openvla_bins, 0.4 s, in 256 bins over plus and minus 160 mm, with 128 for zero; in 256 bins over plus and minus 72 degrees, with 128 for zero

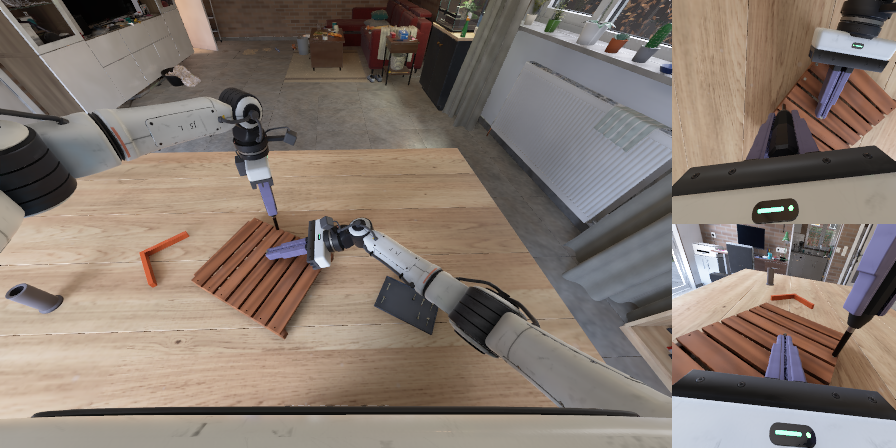R -178 83 626, -94 23 23, -3 -77 64, 2. L -179 -50 619, 0 65 76, 32 72 -61, 29. Base. Head 0 50. Camera 583, 0 -64 -77

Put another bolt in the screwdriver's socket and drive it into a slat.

128 128 128 128 128 128 0 128 128 129 128 128 128 0 128 128 128 128 128
